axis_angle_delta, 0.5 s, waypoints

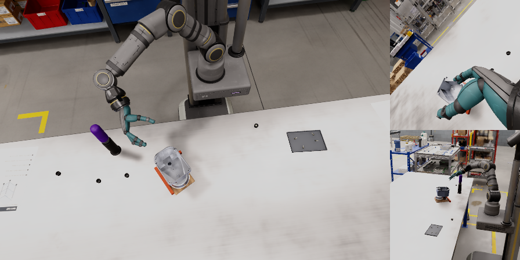R 474 -278 238, 42 87 -27, 67 -49 -56, 72, tips 12 -3 104, 17 80 107, 3 82 105. Base. Camera 811 -130 870, -46 2 -89, 11 99 -4

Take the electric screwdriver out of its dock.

position: -6.5 -17.7 1.1; rotation: -0.55 -0.63 -0.55 35.6; gripper: 7.1; thumb: 0.0 0.0 0.0; index: 0.1 0.4 -0.2; middle: 0.0 -0.1 0.0
base: 0.0 0.0 0.0
